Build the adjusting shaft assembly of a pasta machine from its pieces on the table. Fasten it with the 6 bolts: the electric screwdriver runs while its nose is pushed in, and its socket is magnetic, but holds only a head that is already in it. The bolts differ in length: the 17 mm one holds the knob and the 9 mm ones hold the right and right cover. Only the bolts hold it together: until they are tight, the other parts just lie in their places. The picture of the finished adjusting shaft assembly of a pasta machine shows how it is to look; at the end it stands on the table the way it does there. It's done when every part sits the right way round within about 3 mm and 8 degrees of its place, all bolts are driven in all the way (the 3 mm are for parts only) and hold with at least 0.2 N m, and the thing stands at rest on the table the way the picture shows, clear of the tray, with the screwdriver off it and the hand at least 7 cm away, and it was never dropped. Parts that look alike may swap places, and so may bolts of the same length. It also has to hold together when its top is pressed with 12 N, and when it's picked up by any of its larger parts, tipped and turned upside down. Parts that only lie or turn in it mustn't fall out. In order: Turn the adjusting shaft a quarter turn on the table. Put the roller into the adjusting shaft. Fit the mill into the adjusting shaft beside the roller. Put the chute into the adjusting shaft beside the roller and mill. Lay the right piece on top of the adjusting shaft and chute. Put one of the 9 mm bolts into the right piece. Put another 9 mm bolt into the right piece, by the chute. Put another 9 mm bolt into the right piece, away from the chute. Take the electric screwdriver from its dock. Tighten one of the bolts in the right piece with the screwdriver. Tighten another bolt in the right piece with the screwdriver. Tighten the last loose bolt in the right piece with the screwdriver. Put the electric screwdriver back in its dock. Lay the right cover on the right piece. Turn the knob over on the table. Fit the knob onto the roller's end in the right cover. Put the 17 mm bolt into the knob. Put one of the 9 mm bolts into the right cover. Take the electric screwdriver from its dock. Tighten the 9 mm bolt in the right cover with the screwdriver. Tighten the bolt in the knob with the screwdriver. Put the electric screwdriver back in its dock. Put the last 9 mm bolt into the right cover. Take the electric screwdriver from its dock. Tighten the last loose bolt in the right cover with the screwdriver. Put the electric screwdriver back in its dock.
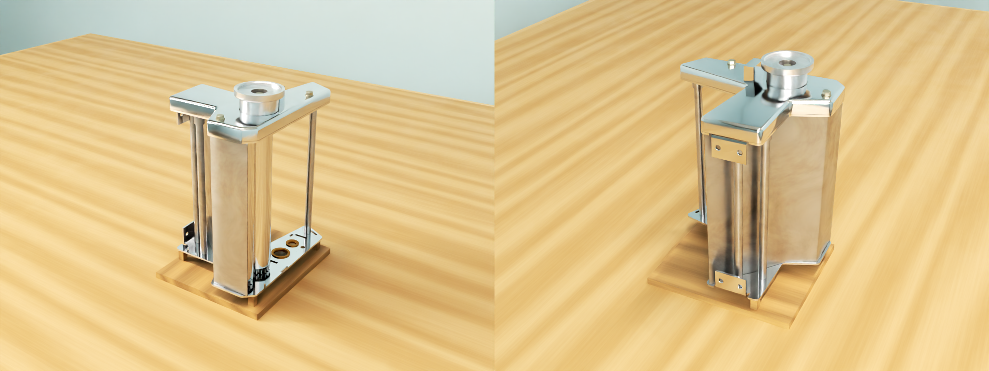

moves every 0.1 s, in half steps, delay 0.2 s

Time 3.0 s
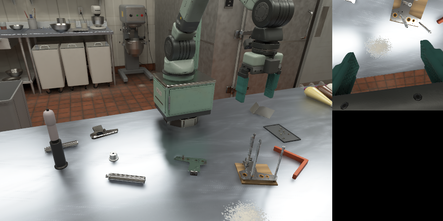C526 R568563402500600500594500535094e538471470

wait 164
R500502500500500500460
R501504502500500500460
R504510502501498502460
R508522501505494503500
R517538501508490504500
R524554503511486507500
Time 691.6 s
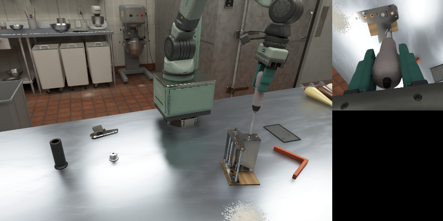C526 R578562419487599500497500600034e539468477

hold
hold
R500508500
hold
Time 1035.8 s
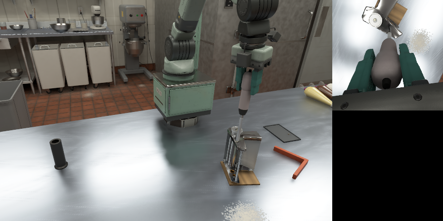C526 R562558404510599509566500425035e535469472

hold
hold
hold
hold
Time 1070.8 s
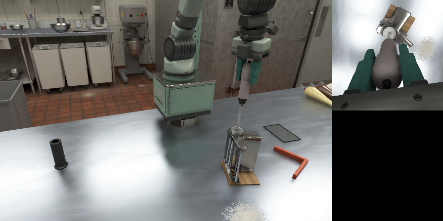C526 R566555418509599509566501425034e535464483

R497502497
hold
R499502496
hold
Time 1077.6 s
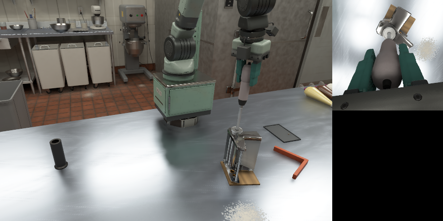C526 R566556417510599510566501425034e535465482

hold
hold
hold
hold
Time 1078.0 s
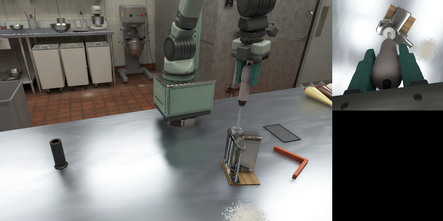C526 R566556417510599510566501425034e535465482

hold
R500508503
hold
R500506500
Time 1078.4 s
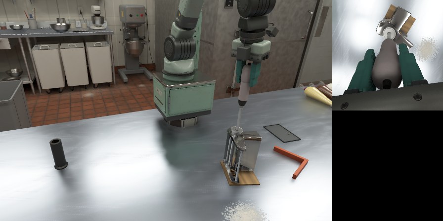C526 R566556417510599510566501425034e535465482

hold
hold
hold
R500508503
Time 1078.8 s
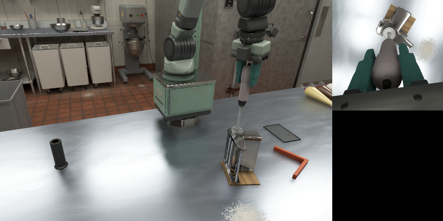C526 R566557417510599510566501425034e535465482

hold
R500506500
R500506500
hold
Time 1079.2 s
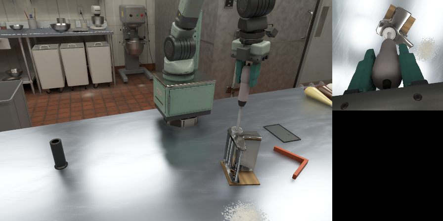C526 R566557417510599510566501425034e535465482

hold
hold
R500508500
hold
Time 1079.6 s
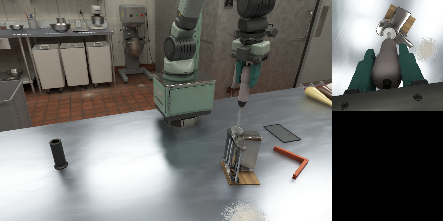C526 R566557417510599510566501425034e535465482

hold
hold
hold
hold
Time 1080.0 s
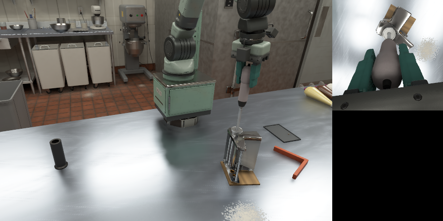C526 R566557417510599510566501425034e536465481

hold
R500508503
hold
R500506500
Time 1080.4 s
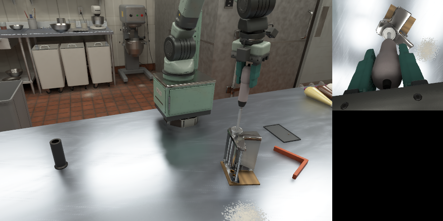C526 R566557417510599510566501425034e536465481

R500506500
hold
hold
R500508500
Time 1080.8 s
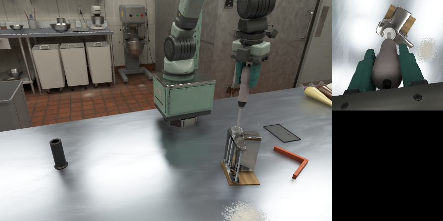C526 R566557417510599510566501425034e536465481

hold
hold
hold
hold
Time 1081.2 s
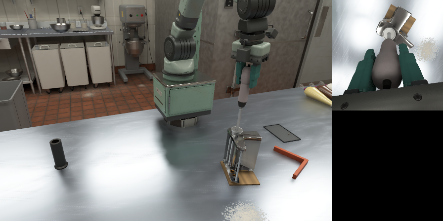C526 R566558417510599510566501425034e536465481

hold
hold
hold
R498508501
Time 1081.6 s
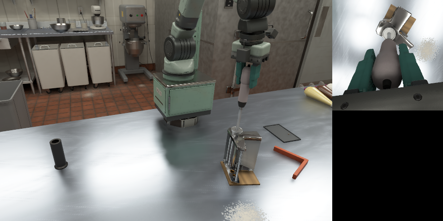C526 R566558417510599510566501425034e536465481

hold
hold
R501506502
hold
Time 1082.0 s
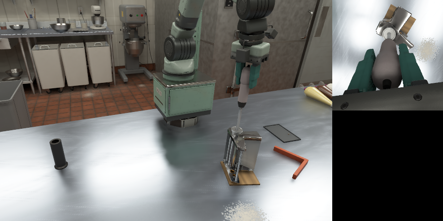C526 R566558417510599510566501425034e535465481

hold
R500508500
hold
hold
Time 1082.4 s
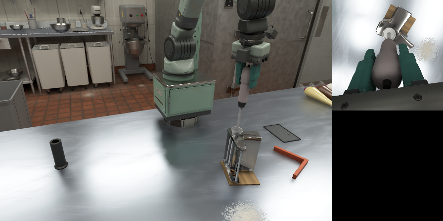C526 R566558417510599510566501425034e536465481

hold
hold
hold
hold
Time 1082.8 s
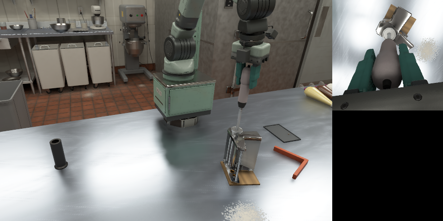C526 R566558417510599510566501425034e536465481

hold
hold
hold
hold
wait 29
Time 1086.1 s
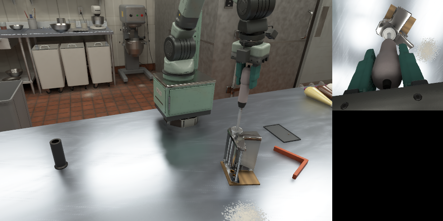C526 R566558417510599510566501425034e536465481

hold
hold
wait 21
R500502500
R498498501
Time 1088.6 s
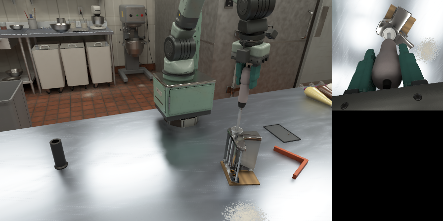C526 R566558417510599510566501425034e536465481

R498492501
R498486501
R500474500
R500458500
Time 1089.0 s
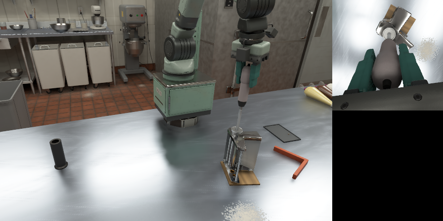C526 R566557417510599510566501425034e535465482

R496452498500502500500
R485452494500506500500
R465460490501512502500
R444476487504518502500
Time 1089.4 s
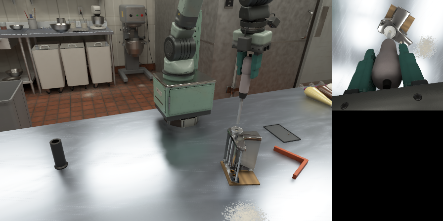C526 R565549417510599510565501424034e534464484

R425490485504524502500
R410500484504528502500
R403504485504532505500
R405504486504532505500
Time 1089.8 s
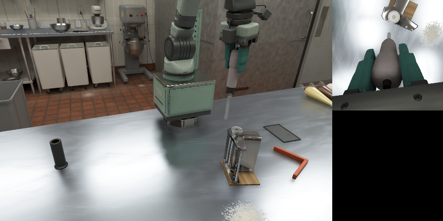C526 R552545414510599511553504415034e531463485

R400504488504530505500
R402506489504530502500
R402508489503532503500
R402508489503532503500
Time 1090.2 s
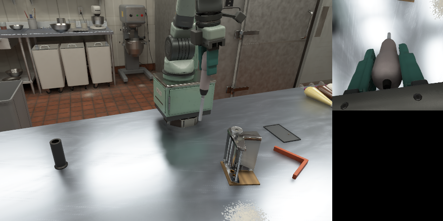C526 R531546411510599512532508406034e526463483

R401508492503532503500
R401506495503530503500
R402508496503530503500
R402510496501530502500
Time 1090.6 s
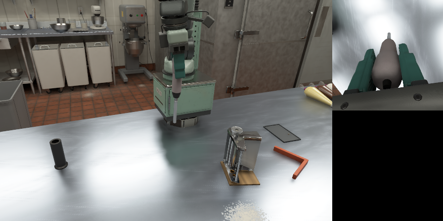C526 R509548410512599511508510401034e522464479

R405512496500530503500
R401514500500530503500
R403512501500530503500
R405512502500530503500
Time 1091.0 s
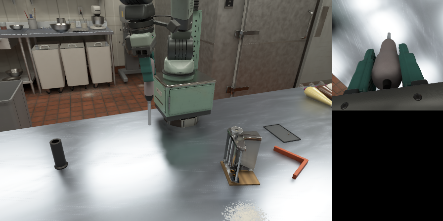C526 R488551409512599509485511402034e517467474

R406514504500530503500
R403514506498530501500
R397514509498530501500
R400514509497530503500
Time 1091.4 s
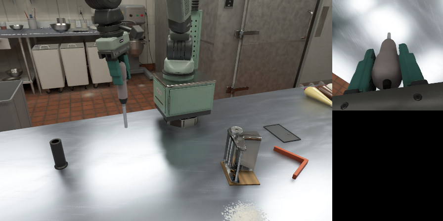C526 R467554409513599506463510408034e510471468

R401514510497530503500
R398516513497530503500
R401516516497530503500
R405518518495528504500
